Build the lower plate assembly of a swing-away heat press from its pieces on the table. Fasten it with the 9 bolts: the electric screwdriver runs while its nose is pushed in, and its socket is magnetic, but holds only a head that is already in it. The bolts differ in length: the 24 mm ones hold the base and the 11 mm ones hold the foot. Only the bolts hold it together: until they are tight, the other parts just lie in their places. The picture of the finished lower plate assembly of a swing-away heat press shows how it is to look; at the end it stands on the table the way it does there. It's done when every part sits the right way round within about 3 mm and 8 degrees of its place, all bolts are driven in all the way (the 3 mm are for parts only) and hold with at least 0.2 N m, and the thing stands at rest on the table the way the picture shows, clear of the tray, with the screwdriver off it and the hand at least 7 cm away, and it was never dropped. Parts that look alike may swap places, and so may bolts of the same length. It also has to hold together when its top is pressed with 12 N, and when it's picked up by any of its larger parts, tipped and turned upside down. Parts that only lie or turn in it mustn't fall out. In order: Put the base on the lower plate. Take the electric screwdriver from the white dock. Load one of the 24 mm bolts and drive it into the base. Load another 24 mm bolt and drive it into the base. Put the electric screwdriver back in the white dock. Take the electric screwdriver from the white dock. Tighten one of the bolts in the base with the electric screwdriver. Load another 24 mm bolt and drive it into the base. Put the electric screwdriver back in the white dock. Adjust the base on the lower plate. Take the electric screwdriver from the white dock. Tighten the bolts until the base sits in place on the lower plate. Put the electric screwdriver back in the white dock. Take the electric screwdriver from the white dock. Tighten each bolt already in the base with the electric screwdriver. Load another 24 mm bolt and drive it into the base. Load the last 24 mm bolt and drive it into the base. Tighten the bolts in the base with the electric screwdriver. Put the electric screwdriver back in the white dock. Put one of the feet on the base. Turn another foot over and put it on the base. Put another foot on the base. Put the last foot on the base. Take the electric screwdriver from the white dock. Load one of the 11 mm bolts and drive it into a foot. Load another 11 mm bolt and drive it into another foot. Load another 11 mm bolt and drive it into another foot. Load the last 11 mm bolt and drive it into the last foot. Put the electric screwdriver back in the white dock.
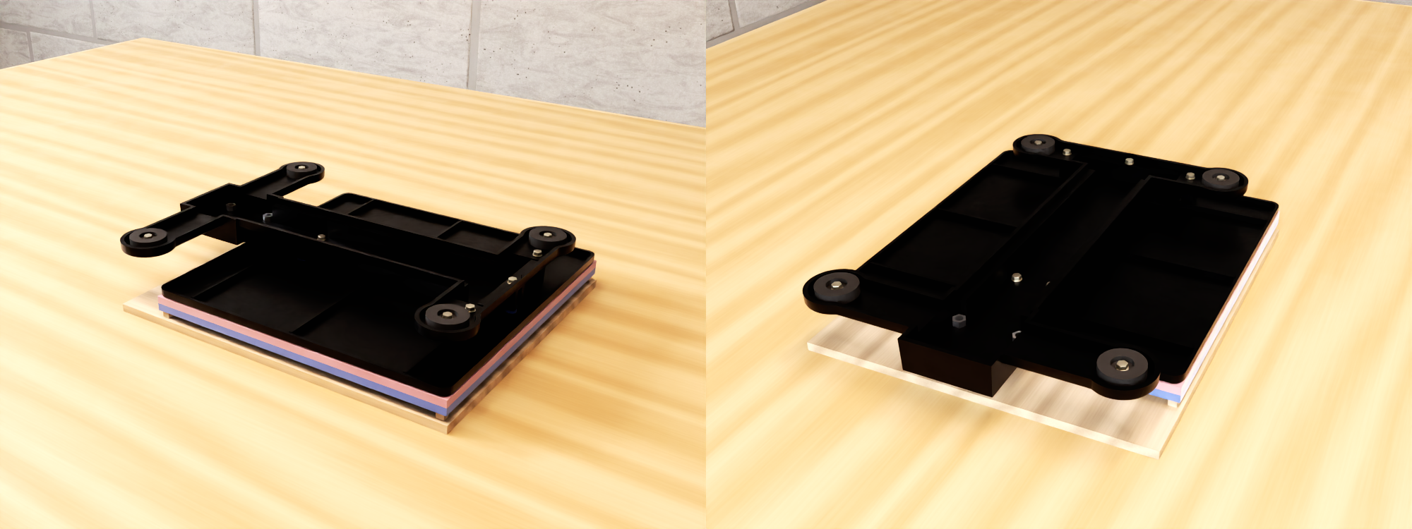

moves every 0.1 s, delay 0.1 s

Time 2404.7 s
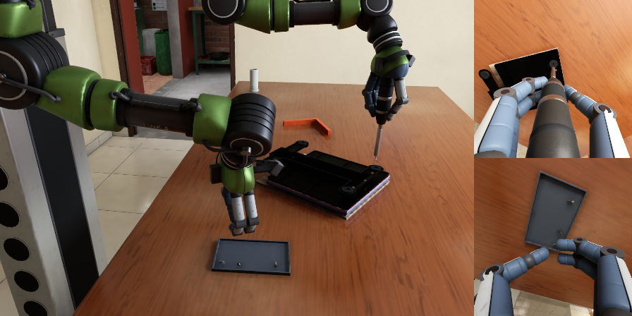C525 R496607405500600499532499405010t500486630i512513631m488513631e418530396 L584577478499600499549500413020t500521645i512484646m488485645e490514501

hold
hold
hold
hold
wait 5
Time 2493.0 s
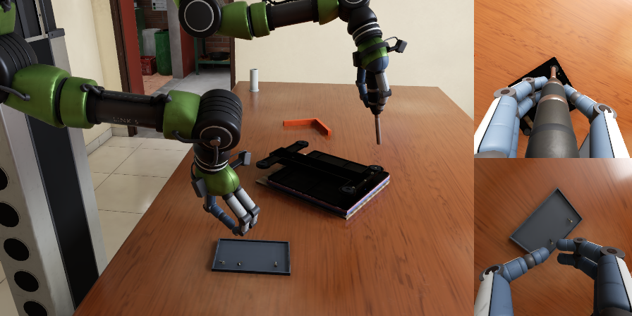C525 R496609405535593496570471435010t500486630i512513631m488513631e406530397 L577570476526596511514507401019t500521645i512483646m488485645e477521500

R498504499490462484500t500501500i500499500 L466493490519542478500
R498504498489461486500 L465493490519543480500
R499504498489461487500 L465493490519544481500
R499503498488460488500 L465492490520544482500
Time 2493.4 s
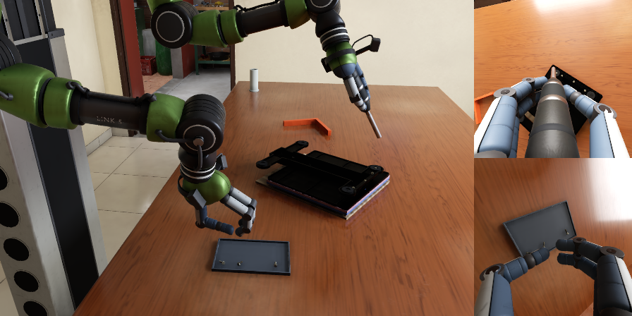C525 R497610404552585506583450476009t500487630i512512631m488513631e399529396 L566567473556582510470532410019t500521645i512484646m488485645e457528501

R499503498488460490500 L464492491519544483500
R499503498488460491500 L464492490519545484500
R500503498487460493500m500499500 L463492491519546485500
R500503498487459494500 L464492491519546485500
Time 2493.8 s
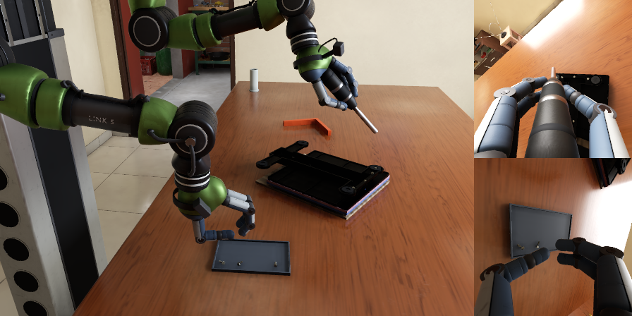C525 R497611404556581519579441519008t500487630i512512631m488513631e398528396 L556565470571570495441556442019t500521645i512484646m488485645e444530503

R500503498486459495500 L464491491518547486500
R500503498486459496500 L463491491517547488500
R501503498486460497500 L463491491517548489500
R501502498486460499500 L463491491517548490500
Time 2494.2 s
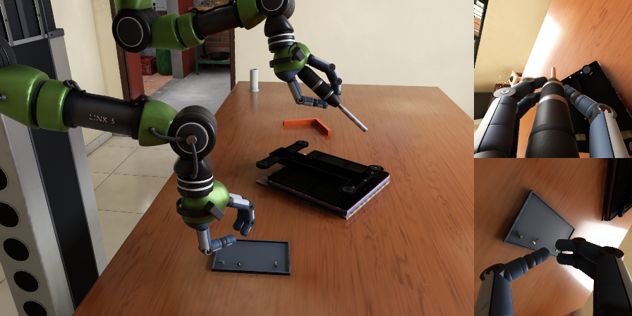C525 R497612404550582530562443554008t500487630i512512631m488512631e398528396 L547563467573563474432571481019t500521645i512484646m488485645e437530505

R501502498485460500500 L463491490516548490500
R501502498484460501500 L464491490515548491500
R501502499484460501500 L465491490514547492500
R501502499484460502500 L469491491513543493500
